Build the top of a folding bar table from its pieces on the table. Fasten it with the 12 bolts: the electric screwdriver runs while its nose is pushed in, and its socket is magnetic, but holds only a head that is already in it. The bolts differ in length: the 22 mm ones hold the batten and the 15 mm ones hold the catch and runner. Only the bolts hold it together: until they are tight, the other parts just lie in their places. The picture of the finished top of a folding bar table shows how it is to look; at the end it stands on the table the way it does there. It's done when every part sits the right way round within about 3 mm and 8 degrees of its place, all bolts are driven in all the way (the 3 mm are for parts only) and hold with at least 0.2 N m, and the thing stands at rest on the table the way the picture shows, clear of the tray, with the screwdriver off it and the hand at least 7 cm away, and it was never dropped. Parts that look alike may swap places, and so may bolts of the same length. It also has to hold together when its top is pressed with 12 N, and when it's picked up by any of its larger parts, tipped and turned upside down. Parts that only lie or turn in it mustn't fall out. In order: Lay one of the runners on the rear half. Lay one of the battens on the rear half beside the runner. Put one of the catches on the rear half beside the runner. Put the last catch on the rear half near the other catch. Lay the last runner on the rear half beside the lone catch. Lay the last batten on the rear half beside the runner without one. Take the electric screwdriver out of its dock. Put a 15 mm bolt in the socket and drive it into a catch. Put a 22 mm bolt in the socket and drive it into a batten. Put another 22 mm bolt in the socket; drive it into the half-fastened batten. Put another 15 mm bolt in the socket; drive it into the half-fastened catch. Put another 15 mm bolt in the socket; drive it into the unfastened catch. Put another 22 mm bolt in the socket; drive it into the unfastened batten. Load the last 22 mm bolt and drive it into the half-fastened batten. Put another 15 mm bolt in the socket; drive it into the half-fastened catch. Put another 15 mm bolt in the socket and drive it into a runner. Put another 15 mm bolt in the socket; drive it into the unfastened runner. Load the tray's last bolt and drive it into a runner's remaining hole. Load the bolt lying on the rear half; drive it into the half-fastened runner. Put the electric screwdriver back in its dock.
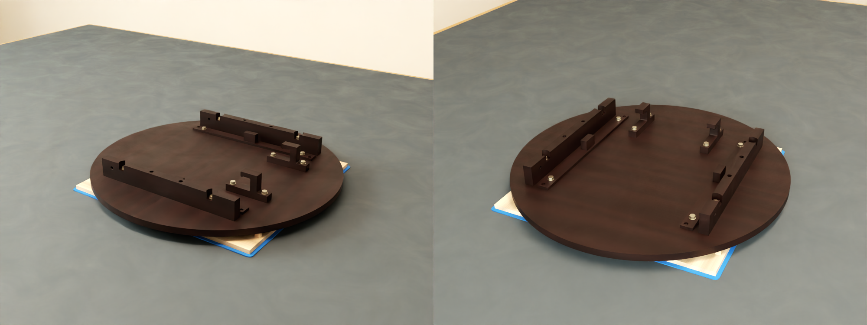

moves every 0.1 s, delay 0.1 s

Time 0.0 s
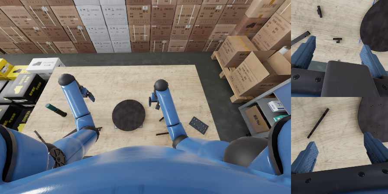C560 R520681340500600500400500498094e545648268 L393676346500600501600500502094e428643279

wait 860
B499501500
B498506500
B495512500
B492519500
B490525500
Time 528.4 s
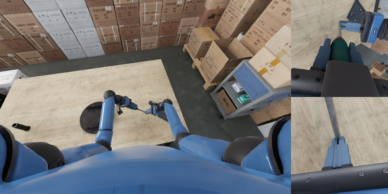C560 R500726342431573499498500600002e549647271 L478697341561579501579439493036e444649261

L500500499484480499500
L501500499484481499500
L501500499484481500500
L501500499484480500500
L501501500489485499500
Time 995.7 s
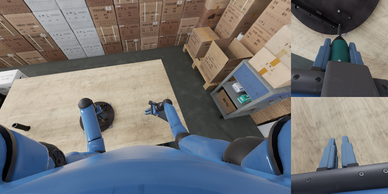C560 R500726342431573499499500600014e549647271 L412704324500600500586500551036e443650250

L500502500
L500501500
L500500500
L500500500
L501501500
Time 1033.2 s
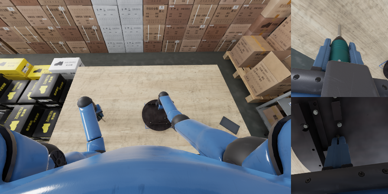C560 R533740358498600500507500400002e545639292 L413700324500600500587500550036e443650251

R501482499500502500500 L535493507505512498500
R502479498500508498500 L544491508506516498500
R503480496499515495500 L549491509506518496500
R504484495498523493500 L551491511506518495500
R505487494498530492500 L552491511506518495500
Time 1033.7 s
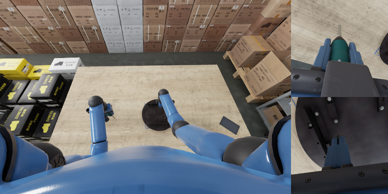C560 R534730357505600499484500401002e545642285 L438696329508599510597490521036e445651246

R506489493497534491500 L552491511506518494500
R505490491495536490500 L552490511506518493500
R505490491494536491500 L550490510506518494500
R505491490493536492500 L549490509505517494500
R504492490492537493500 L550490509504517493500
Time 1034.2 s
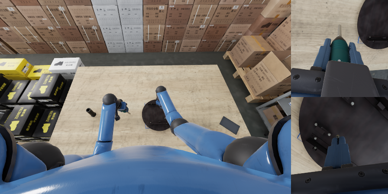C560 R537724352516597482426500432002e544640289 L466691334522596515597480486036e445651248

R503492490491537494500 L552490510504518493500
R502493491491535496500 L553490509503518493500
R501494491490534497500 L553490509503518492500
R500495491490534499500 L553489509503518492500
R499496491490536500500 L552489508502518492500
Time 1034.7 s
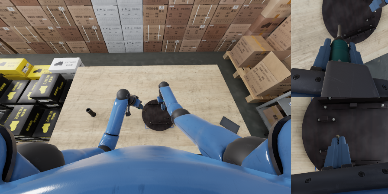C560 R538721347502591458400499494002e546633300 L495686339539592510583470454036e449650259

R499497491490536501500 L548490507501517492500
R499497492490536502500 L543491507501515493500
R498498493490537504500 L531493505501511495500
R497499494491537506500 L519495503501506497500
R497500495492536507500 L509496501500503498500
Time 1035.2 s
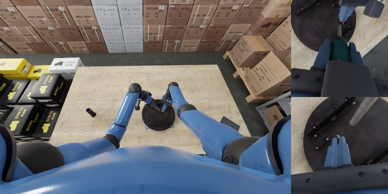C560 R537720344469581451416500554002e552631303 L514683342549587501567463436036e454647268

R497500496493536508500
R498501496494536509500
R499502497495536509500 L499499500
R499502498496534509500
R500501499498529508500
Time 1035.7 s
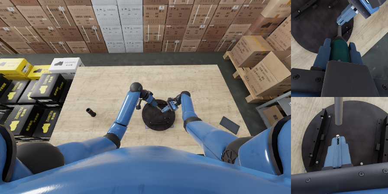C560 R536721342428567481475500597002e562642285 L515683342550587500566462435036e455647270

R500501500499521506500
R500501500500514504500
R500501500500507502500
hold
hold
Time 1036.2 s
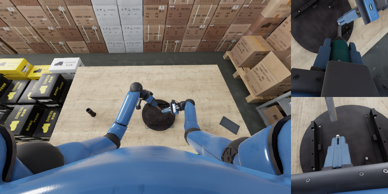C560 R536721342421562499498500600002e561645276 L515683342550587500566462435036e455647270

hold
hold
hold
hold
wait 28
L500503499502502500500
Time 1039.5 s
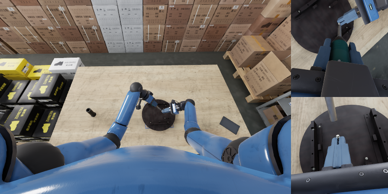C560 R536721342421562498498500600002e561645276 L515683342550587500566462435036e455647270

L501508498503505500500
L504510498503506500500
L506509499503506500500
L505508500504506500500
L504506500504506500500
